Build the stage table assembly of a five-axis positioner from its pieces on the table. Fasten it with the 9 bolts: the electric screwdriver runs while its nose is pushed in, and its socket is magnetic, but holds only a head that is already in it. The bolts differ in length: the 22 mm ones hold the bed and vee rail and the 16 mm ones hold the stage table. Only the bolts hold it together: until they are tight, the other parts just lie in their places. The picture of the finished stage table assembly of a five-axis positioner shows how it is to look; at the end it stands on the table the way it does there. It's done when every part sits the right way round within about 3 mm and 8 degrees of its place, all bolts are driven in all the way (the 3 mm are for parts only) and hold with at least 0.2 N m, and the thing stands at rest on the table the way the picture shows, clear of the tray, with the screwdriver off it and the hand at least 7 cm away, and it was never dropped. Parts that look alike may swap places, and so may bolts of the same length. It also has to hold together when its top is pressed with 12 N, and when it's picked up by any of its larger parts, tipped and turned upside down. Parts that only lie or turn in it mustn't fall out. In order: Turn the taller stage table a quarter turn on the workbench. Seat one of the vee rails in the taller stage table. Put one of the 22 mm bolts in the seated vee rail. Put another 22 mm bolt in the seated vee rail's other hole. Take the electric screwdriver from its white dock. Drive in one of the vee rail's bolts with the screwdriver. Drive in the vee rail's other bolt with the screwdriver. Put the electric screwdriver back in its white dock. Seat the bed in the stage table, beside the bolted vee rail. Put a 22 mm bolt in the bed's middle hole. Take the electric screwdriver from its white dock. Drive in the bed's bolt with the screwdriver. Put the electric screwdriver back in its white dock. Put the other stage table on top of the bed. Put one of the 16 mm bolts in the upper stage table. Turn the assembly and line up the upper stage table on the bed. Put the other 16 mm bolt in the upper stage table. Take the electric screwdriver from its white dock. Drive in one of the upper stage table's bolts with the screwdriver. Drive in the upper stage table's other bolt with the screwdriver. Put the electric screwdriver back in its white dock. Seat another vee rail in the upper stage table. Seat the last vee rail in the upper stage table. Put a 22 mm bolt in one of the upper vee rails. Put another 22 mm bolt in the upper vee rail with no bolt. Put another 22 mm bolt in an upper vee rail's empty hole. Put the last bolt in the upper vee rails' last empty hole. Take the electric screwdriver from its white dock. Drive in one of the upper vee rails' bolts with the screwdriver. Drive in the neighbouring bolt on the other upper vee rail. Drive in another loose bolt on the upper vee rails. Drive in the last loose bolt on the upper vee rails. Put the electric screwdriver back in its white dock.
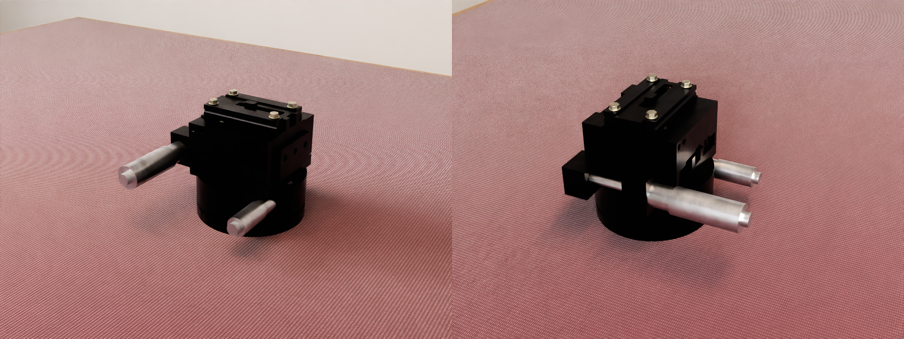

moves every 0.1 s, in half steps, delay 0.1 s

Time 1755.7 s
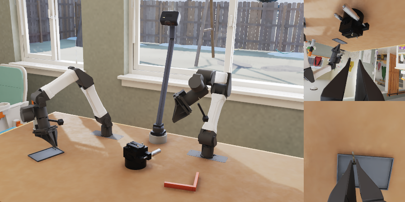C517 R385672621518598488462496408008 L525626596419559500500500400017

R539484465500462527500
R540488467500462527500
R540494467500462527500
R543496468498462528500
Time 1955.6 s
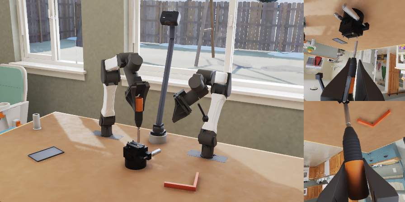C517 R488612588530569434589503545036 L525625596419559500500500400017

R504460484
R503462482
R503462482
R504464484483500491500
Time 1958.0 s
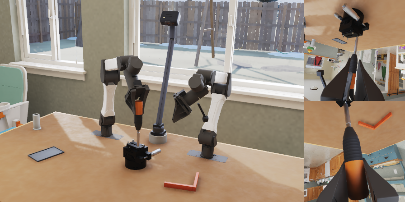C517 R487616588530570435589503545036 L525625596419559500500500400017

R498468480486502494500
R504468484
R509468487488500495500
R509470489
hold
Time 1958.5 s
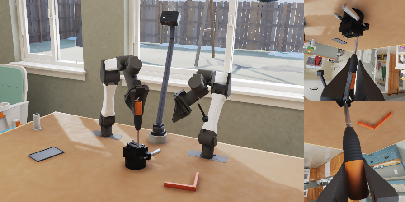C517 R488616588530570436589503545036 L525625596419559500500500400017

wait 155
R503474491488500495500
R501488496495500497500
R499504504502500499500
R496520514507500504500
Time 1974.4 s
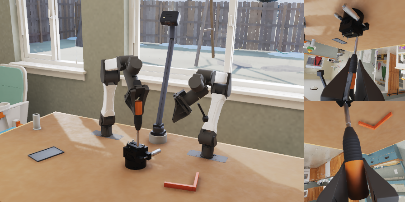C517 R487616588530570436589503545036 L525625596419559500500500400017

R492536521515500508500
R485550527522500510500
R484562536527500513500
R482576545534500515500
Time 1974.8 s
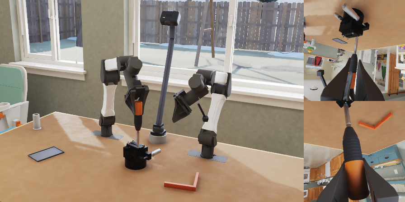C517 R487617588530571436589503545036 L525625596419559500500500400017

R477584549537500518500
hold
R475578549
hold
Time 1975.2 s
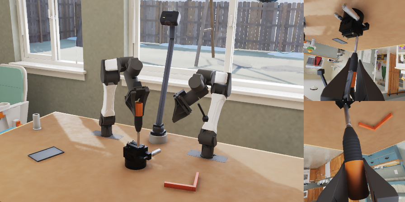C517 R488618588530571437589503545036 L525625596419559500500500400017

hold
hold
hold
hold
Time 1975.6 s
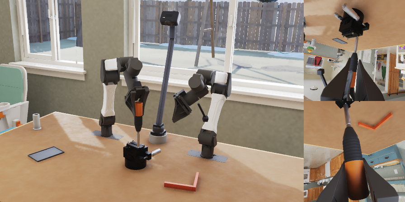C517 R488618588530571436589503545036 L525625596419559500500500400017

hold
hold
R475578549
hold
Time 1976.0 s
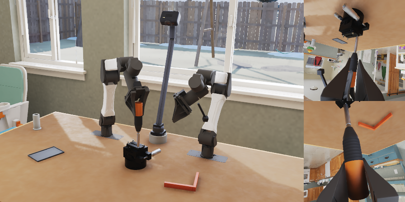C517 R488618588530571436589503545036 L525625596419559500500500400017

hold
hold
hold
hold
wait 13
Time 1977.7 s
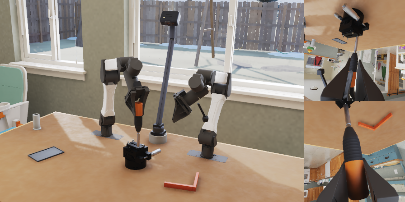C517 R488618588530571436589503545036 L525625596419559500500500400017

hold
hold
hold
hold
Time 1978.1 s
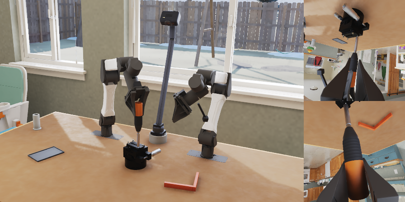C517 R488618588530571436589503545036 L525625596419559500500500400017

hold
hold
hold
hold
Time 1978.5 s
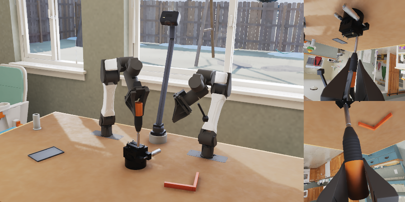C517 R488618588530571436589503545036 L525625596419559500500500400017

hold
hold
hold
hold
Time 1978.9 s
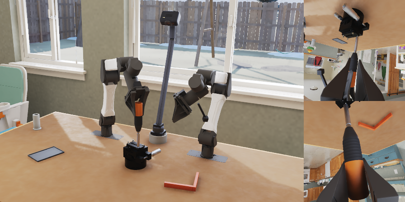C517 R488618588530571436589503545036 L525625596419559500500500400017

hold
hold
hold
hold
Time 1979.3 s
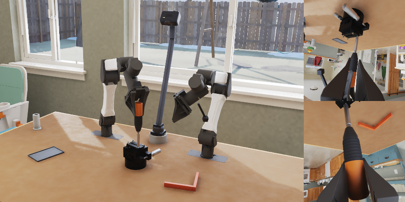C517 R488618588530571436589503545036 L525625596419559500500500400017

hold
hold
hold
hold
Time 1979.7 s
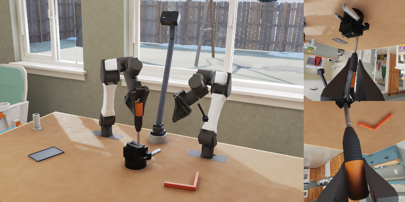C517 R488618588530571436589503545036 L525625596419559500500500400017

hold
hold
hold
hold
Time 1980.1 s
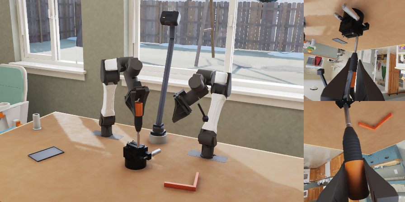C517 R488618588530571436589503545036 L525625596419559500500500400017

hold
hold
hold
hold
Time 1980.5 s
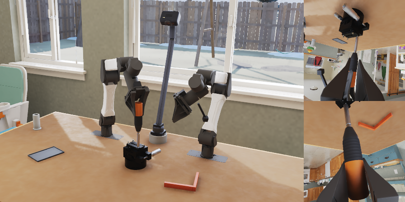C517 R488618588530571436589503545036 L525625596419559500500500400017

hold
hold
hold
hold
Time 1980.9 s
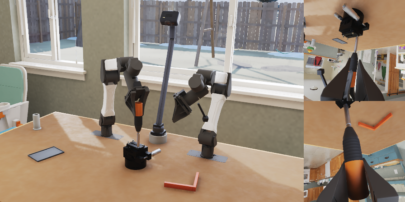C517 R488618588530571436589503545036 L525625596419559500500500400017

hold
hold
hold
hold
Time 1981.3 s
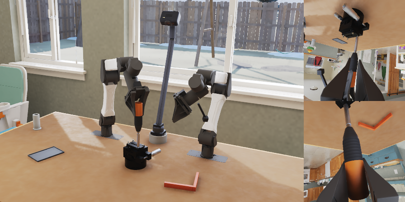C517 R488618588530571436589503545036 L525625596419559500500500400017

hold
hold
hold
hold
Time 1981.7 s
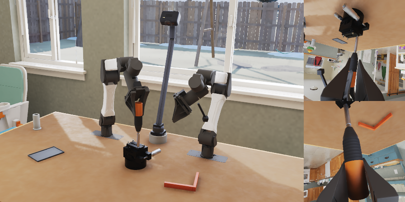C517 R488618588530571436589503545036 L525625596419559500500500400017

hold
hold
hold
hold
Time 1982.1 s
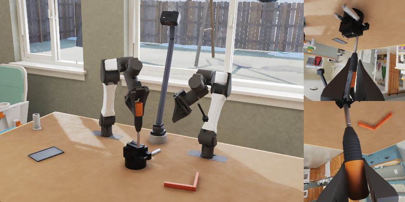C517 R488618588530571436589503545036 L525625596419559500500500400017

R475584554539500519500
R471596563544500522500
R465610571549500525500
R462620581554498527500
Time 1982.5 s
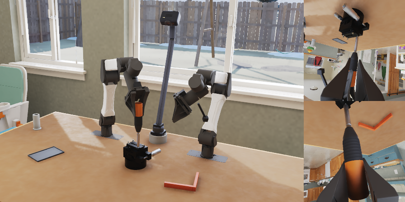C517 R488618589530571437589503545036 L525625596419559500500500400017

R459626586557498529500
R459626586
R461626583559500530500
hold
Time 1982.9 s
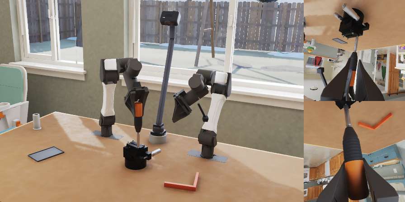C517 R488619590531570436589503546036 L525625596419559500500500400017

hold
hold
R460626581
hold
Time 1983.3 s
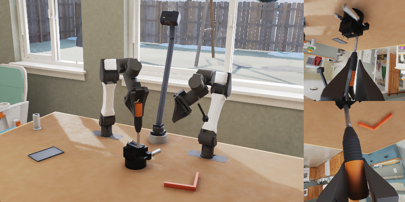C517 R488619590531570436589503546036 L525625596419559500500500400017

hold
hold
hold
hold
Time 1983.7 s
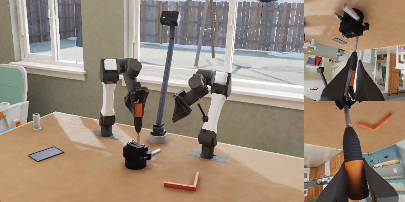C517 R488620589531570436589503546036 L525625596419559500500500400017

hold
R460626581
hold
hold
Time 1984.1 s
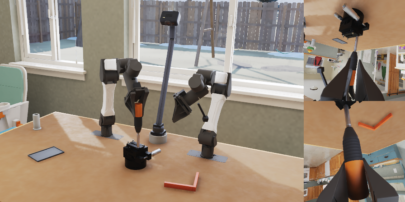C517 R487620589530570436589503545036 L525625596419559500500500400017

R462626583
hold
hold
hold
